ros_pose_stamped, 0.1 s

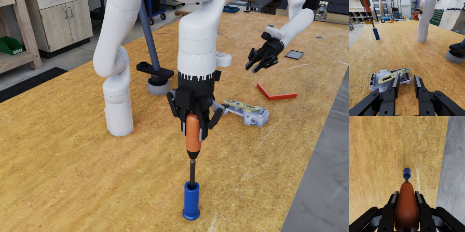R 487 -522 291, 0 0 -100, 100 0 0, 35. L 395 126 168, -32 -83 -46, -93 36 0, 31. Camera 752 -1003 692, -46 69 -56, 84 55 -1
right_pose: {position: {x: 0.4867, y: -0.5224, z: 0.2915}, orientation: {x: -0.706, y: -0.708, z: 0.000, w: 0.002}}
right_gripper: {position: 0.0346}
left_pose: {position: {x: 0.3955, y: 0.1257, z: 0.1680}, orientation: {x: 0.486, y: -0.704, z: 0.292, w: 0.428}}
left_gripper: {position: 0.0306}

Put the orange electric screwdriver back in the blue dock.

right_pose: {position: {x: 0.4854, y: -0.5221, z: 0.2765}, orientation: {x: -0.706, y: -0.708, z: 0.000, w: 0.001}}
right_gripper: {position: 0.0247}
